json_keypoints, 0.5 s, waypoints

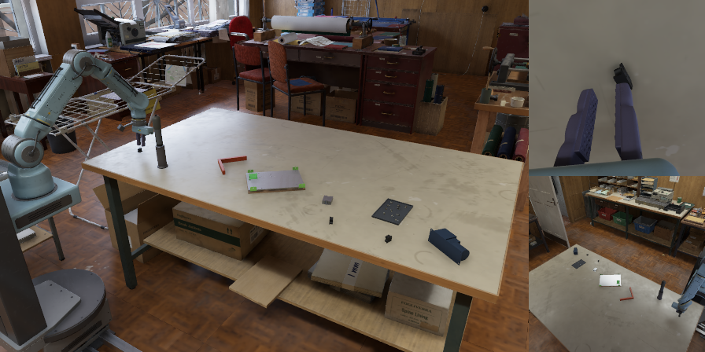R 567 -53 807, -14 1 -99, -1 100 1, 19. Base. Camera -687 -1577 1543, 75 49 -44, 54 -84 -2
{"arm": {"points": [584.1, -53.4, 926.2, 567.0, -72.2, 807.3, 566.5, -33.1, 807.6]}, "base": [0.0, 0.0, 0.000]}

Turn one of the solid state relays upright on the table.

{"arm": {"points": [617.3, -88.3, 916.1, 562.8, -83.3, 807.1, 582.3, -44.9, 807.6]}, "base": [0.0, 0.2, 0.000]}
